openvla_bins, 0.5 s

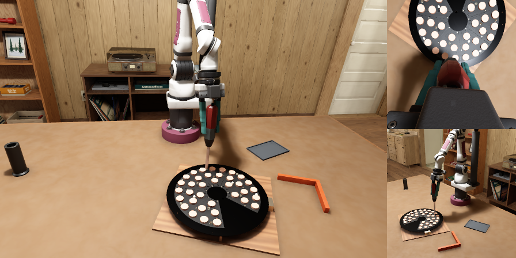R 52 1 749, 3 97 22, -94 10 -32, 32. Camera 520, 4 -89 -46

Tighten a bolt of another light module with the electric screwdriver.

128 125 126 128 128 128 63
